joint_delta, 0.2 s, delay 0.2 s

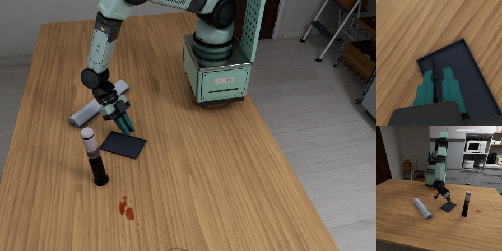R joints -26 58 -9 101 -127 -49 20, 373 213 67, -36 39 -85, 73 69 1, 13. Camera 345 1025 859, -17 -70 -70, -98 22 2

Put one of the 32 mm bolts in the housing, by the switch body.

R491506501498475484485500
